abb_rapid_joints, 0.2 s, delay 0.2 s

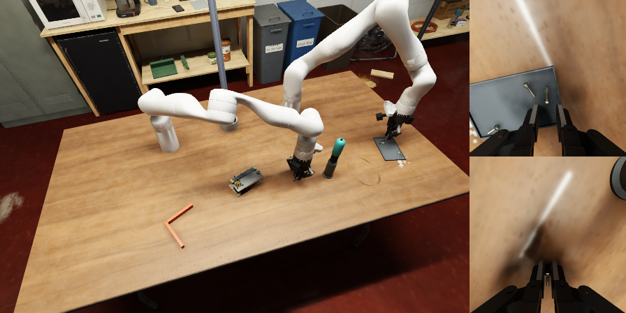R joints 39 71 -47 52 47 72 44, 439 207 25, 0 0 -100, 86 51 0, 8. L joints -44 42 13 98 -14 41 0, 358 714 49, 0 0 -100, -90 44 0, 22. Camera 1001 -186 923, -64 13 -76, 26 96 -5
T_ROB_R: MoveAbsJ [38.9,71.2,-47.4,52.1,47.0,72.0,43.7], vmax, fine, tool0;
T_ROB_R: g_MoveTo 8.2;
T_ROB_L: MoveAbsJ [-43.7,42.4,13.3,98.2,-13.5,40.9,0.2], vmax, fine, tool0;
T_ROB_L: g_MoveTo 21.9;

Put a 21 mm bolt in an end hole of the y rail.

T_ROB_R: MoveAbsJ [38.2,70.1,-47.9,53.4,46.7,71.6,44.0], vmax, fine, tool0;
T_ROB_R: g_MoveTo 0.1;
